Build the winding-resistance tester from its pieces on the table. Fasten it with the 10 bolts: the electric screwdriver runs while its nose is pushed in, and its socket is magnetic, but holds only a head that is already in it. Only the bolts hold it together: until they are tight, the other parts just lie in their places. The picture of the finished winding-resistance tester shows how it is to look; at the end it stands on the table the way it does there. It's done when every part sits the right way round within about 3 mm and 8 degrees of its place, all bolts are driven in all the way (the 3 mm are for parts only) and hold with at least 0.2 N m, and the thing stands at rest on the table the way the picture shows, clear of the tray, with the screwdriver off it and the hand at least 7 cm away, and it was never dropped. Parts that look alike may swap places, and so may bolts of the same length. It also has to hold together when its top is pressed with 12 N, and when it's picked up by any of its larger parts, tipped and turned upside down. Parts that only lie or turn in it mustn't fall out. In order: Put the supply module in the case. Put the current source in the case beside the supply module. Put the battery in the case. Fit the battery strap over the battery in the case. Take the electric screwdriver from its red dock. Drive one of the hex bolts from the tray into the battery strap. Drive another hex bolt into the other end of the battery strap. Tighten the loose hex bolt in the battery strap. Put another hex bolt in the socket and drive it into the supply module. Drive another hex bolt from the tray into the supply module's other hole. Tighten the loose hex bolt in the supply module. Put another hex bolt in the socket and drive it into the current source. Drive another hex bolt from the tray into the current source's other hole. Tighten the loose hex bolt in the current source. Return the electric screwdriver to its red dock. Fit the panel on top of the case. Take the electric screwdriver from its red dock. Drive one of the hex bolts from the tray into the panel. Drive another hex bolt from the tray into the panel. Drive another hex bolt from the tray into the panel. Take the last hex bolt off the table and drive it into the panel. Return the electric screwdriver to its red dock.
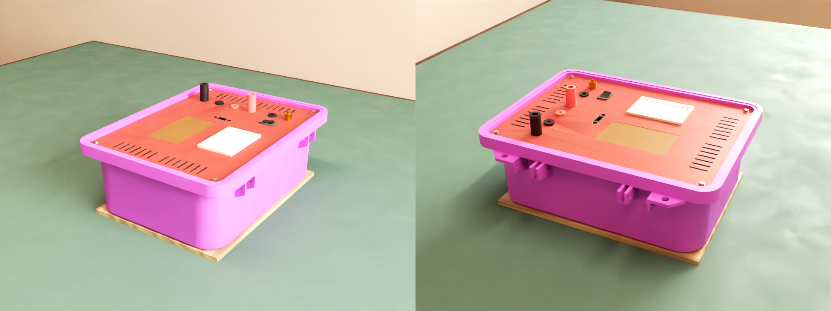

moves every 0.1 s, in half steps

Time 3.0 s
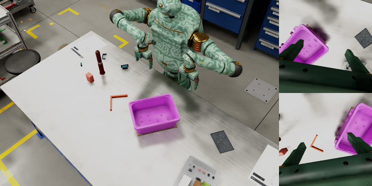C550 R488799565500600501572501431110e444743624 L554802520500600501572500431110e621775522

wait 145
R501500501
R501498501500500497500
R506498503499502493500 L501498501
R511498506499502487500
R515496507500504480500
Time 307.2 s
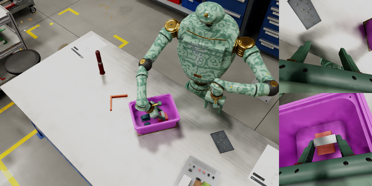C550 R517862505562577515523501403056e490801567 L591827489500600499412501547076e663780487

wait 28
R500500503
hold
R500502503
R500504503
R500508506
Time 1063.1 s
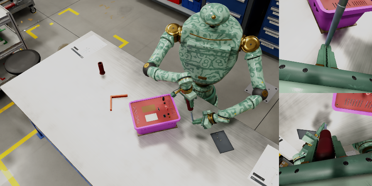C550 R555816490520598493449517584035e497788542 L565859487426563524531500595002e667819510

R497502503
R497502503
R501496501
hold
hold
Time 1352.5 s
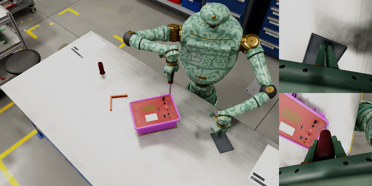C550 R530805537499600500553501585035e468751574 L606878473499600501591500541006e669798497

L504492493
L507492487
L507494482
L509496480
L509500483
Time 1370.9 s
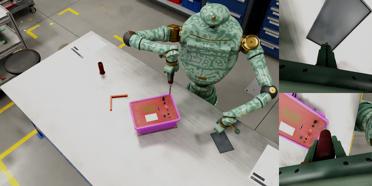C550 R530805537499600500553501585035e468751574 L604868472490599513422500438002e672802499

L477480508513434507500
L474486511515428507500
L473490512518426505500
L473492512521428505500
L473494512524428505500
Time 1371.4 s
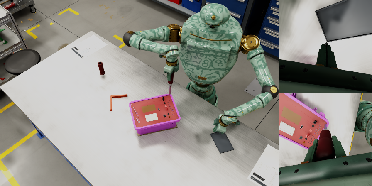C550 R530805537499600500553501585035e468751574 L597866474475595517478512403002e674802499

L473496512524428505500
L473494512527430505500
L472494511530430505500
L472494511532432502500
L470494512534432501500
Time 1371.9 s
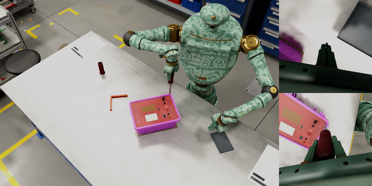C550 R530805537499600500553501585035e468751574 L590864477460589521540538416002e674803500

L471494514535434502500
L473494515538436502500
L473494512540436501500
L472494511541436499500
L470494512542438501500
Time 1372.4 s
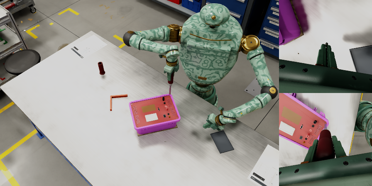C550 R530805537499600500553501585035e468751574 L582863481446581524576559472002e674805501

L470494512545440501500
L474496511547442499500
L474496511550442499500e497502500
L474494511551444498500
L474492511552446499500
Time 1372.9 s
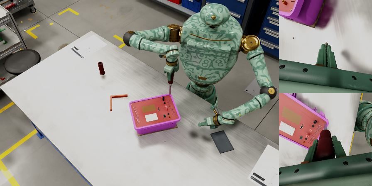C550 R530805537499600500553501585035e468751574 L575862483435571526575556536002e673806501

L473494512554448498500
L474494511557450498500
L474492511557452498500
L474492511554456498500
L479492510548462498500
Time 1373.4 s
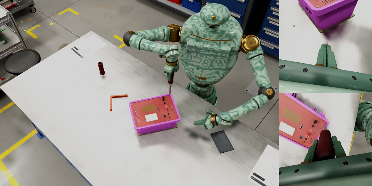C550 R530805537499600500553501585035e468751574 L567860486423558527543517589002e672808502

L483494508540470498500
L489496505527480499500
L494498506514490500500
hold
hold
L501498499500500500500
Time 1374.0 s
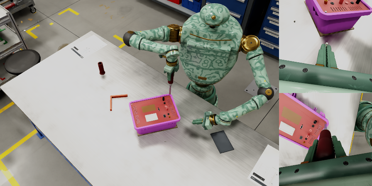C550 R530805537499600500553501585035e468751574 L565860488420553526532501595002e671809503

hold
L500498500
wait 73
R501496501
R503490500
R503482497500496500500
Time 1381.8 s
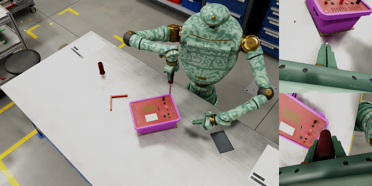C550 R530804537499600500553501585035e468751574 L565859487420553526531500595002e671809503

R509472483499488499500
R516466471499478496500
R525468451497466494500
R532472435494454491500
R538482421492446491500
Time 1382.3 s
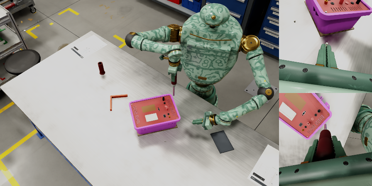C550 R534798529502600499534500594035e473749566 L565859487420554526531500595002e671809503

R540490414492444491500
R541498413492444491500
R541504413489444491500
R542514417487444493500
R541520424487446493500
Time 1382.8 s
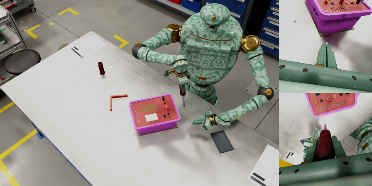C550 R546798503513599495477507597035e484759549 L565859487420554526531500595002e671809503

R536530437487452493500
R532540450489462494500
R525546468492476497500
R516546482496486499500
R510534493
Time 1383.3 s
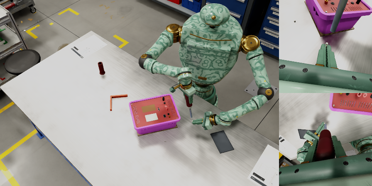C550 R554809491519598493449515585035e492772542 L565859487420553526531500595002e671809503

R506520497
R503508500
R501500501
R501496501499500499500
hold
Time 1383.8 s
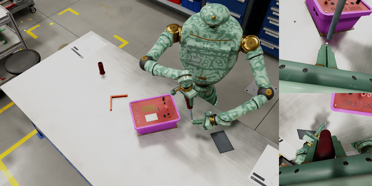C550 R555812491519598493449516585035e492775542 L565859487420553526531500595002e671809503

hold
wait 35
R503500500
R507504499499500499500
R510504499500500497500
R508504500500500497500
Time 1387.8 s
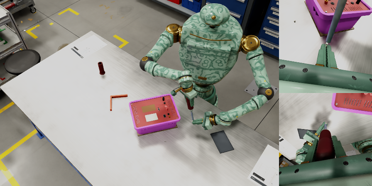C550 R556813490520598493449517584035e493776541 L565860487420553526531500595002e671809503

R503504500
R497506503
R494506503
R496504504
R497502503
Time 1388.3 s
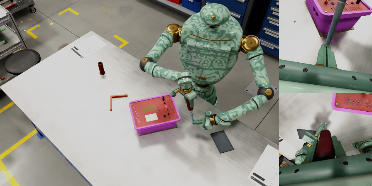C550 R555815490521598493449517584035e492778542 L565860487420553526531500595002e671809503

R497500503 L501498501
R497500503
R499500504
R501496501
hold
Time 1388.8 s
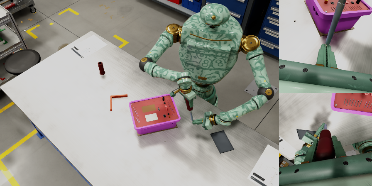C550 R555816491521598493449517584035e492778542 L565860487420554526531500595002e671809503

hold
L501498501
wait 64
R499500499
R497502497
R500500500
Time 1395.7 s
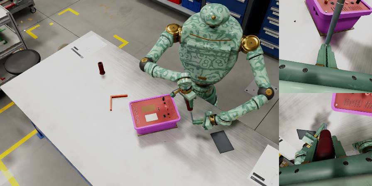C550 R555816490521598493449517584035e492778542 L565860487420554526531500595002e671809503

R506500503
R506498506
R501498507
R497500503
R496502501
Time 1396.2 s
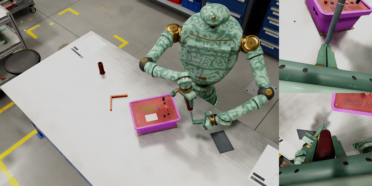C550 R555816491521598492449518584035e492778543 L565860488420554526532500595002e671809503

R499500499
R500498497
R503498497
R504500501499498501500
R503500503493476501500
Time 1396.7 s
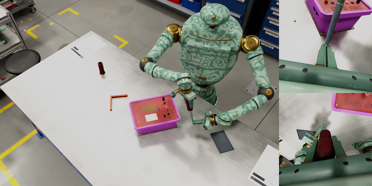C550 R555816490520598493449517584035e492778542 L565860487420554526531500595002e671809503

R499500504486446503500
R500500503484430504500
R500500503484426504500
R501498501483424505500
R500498503483424505500
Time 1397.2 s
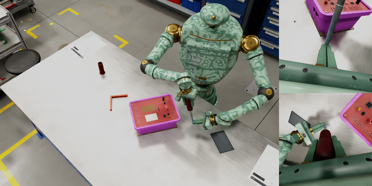C550 R555817490521597492409523536035e494783542 L565859487420554526531500595001e671809503

R499498501484426504500
R499498501484428504500
R500498503489452503500
R500498503496482501500
hold
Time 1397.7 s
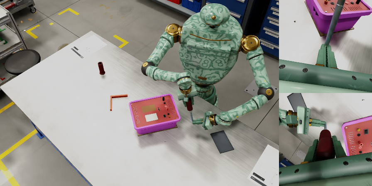C550 R555817490522597492403521486035e495787543 L565859487420554526531500595002e671809503

R501498501500500500500
hold
hold
hold
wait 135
L499500501500500500514
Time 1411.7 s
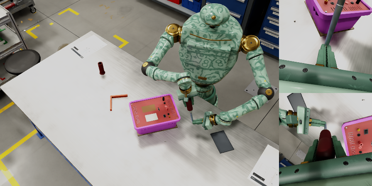C550 R555817490522597492403521486035e495787542 L565859487420554526531500595002e671809503

L499500501500500500508
hold
L501498501
R499494501 L503498500497502500500
L506498500494504500500
R497488503 L509488497486510497500
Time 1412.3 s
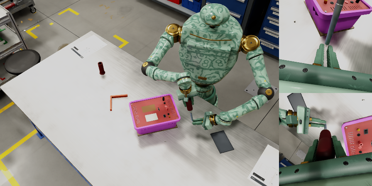C550 R555816490522597493403521486035e495787543 L565859487420554527533502594010e671809503

R494476503e497492500 L514472492475518494500
R483462503 L523452483463530491500
R467452501 L532434475452540488500
R451448498 L537424467448548486500
R435448493 L543424458448552484500
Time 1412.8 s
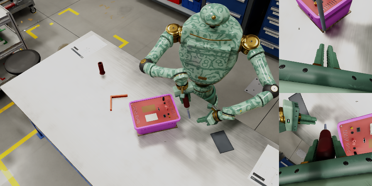C550 R548807490522597493403521486035e491781544 L572846482434570526560530574010e673796497

R422454489 L550430448449556482500
R414462486 L556436440452560482500
R407470484500502503500 L559448432458564482500
R403476483501502504500 L562462426462566481500
R401482484503504506500 L565478423465566481500
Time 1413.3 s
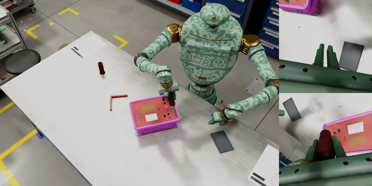C550 R524798486521598493403520487035e484774549 L587831464460589522591538515010e670781492

R401482487503508509500 L566496419468568481500
R401486487503510511500 L566516419471570478500
R406488483503510511500 L564534422475572477500
R406496483504510513500 L562552429481570477500
R403500483504510513500 L556566437485570476500
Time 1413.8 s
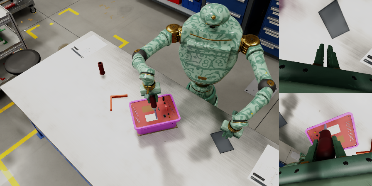C550 R500795482513599495401513494035e482768550 L603835445486598516587519454010e658780490

R407506484504510513500e511486489 L548568448488564476500
R413514484504508513500 L537562461490556479500
R428524489503508511500 L527550474493544484500
R449534494501506510500 L517534483496530490500
R469532497501504507500 L510520493497516494500
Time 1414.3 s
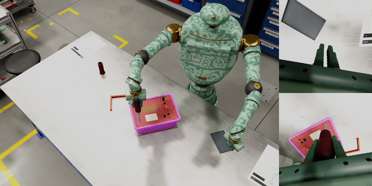C550 R476801478502600499400502503035e485768547 L613851433511599509553502415010e642785491

R486526500 L504508499499506496500
R499516501
hold
hold
hold
hold
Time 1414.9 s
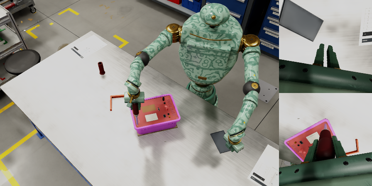C550 R474806478500600499400501504035e485770547 L614852433513599508551501414010e640785492

hold
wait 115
R500498500
R500500497
R499502496
R497504494
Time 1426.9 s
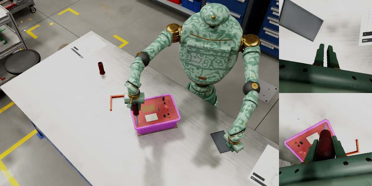C550 R474806477501600499400501504035e486770546 L614852433513599508551501414010e640785492

R497504497
R501504501
R501504504
R501502504
R501500504
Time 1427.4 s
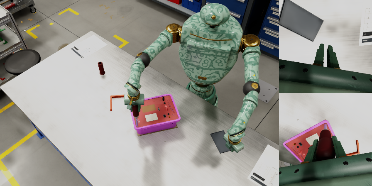C550 R473809477500600499400500504035e487771546 L614852433513599508551501414010e640785492

hold
R503498503
R501498501
R500500503
hold
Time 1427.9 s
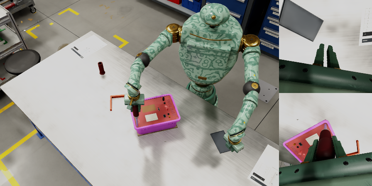C550 R474809477500600499400501504035e486772547 L614852433513599508551501414010e640785492

hold
R501498501
R501500501
R503500503
R501500504
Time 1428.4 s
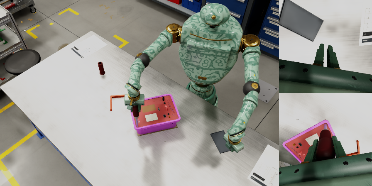C550 R474810477500600499400500504035e486773547 L614852433513599508551501414010e640785492

hold
R501498501
R501498501
R501498501
R501500501
R501502501
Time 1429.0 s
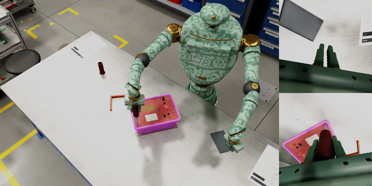C550 R474811477500600499400500504035e486773547 L614852433513599508551501414010e640785492

R501504501501500499500
R500496500500500500500
R501496501
R501498501500500500500
hold
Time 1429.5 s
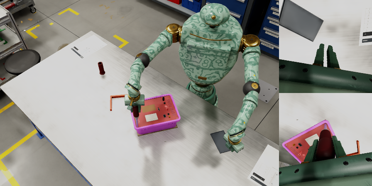C550 R474811477500600499400500503035e486773547 L614852433513599508551501414010e640785492

hold
hold
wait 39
R500498500501500499500
R499498499
R501498499
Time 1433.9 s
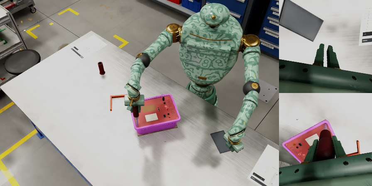C550 R473811477501600500400501503035e487772546 L614852433513599508551501414010e640785492

R504498501
R506498503
R504498507
R501498507
R497498506
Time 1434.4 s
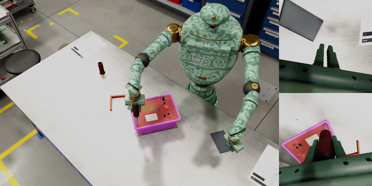C550 R474811477500600499400500503035e486773547 L614852433513599508551501414010e640785492

R497498503
R497498500
R499498499
R501498499
R506498500
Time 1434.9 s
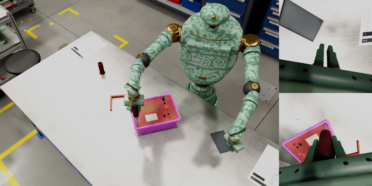C550 R473811477501600500400501503035e487772546 L614852433513599508551501414010e640785492

R507498502
R504498504
R503498506
R501498504
R500498503
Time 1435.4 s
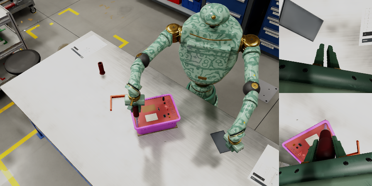C550 R474811477500600499400500504035e486773547 L614852433513599508551501414010e640785492

R499500501
R499502501
R501504501
R501506501
hold
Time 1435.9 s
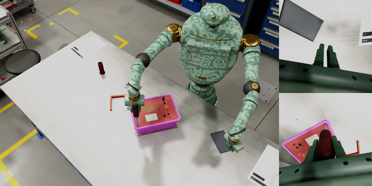C550 R474811477500600499400500503035e486773546 L614852433513599508551501414010e640785492

hold
hold
R500504503
R500506503
hold
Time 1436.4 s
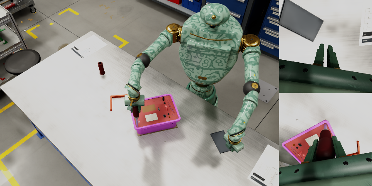C550 R474811477500600499400500503035e486773547 L614852433513599508551501414010e640785492

hold
R501504501
hold
hold
hold
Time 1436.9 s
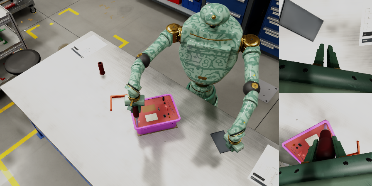C550 R474811477500600499400500503035e486773546 L614852433513599508551501414010e640785492

R500504503
R501506504
hold
hold
R500506503
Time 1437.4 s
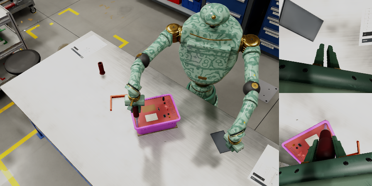C550 R474811477500600499400500503035e486774547 L614852433513599508551501414010e640785492

hold
hold
hold
R500506503
hold
